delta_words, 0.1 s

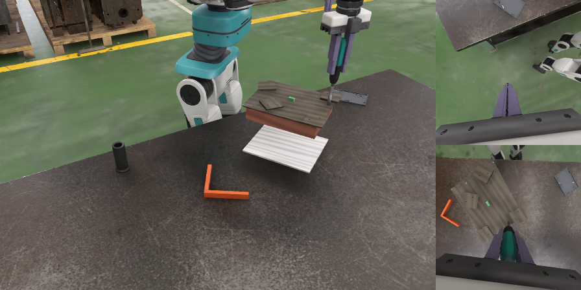R 350 489 1046, 0 100 0, 93 0 38, 27. L 506 540 1798, 0 100 1, -96 0 -28, 2. Base. Camera 802, 0 59 81, 100 0 0

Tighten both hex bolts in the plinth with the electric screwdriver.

R up 1 away 1 tipaway 0 close 27 L right 0 close 2 B500500500
